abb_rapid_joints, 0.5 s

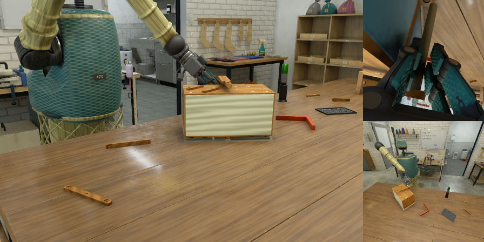R joints 137 -6 52 116 -127 -31 112, 617 297 152, 54 45 -71, -64 77 0, 15. Torso joints 506. Base. Camera 1514 -576 387, -75 59 -29, 62 79 -1
MoveAbsJ [137.4,-5.6,52.4,116.3,-126.5,-30.7,112.1], vmax, fine, tool0;
g_MoveTo 14.9;
Set_torso [505.5];
Set_base [0.0,0.0,0.0];

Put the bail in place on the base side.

MoveAbsJ [136.7,-5.5,52.5,116.4,-127.3,-31.3,112.4], vmax, fine, tool0;
g_MoveTo 0.0;
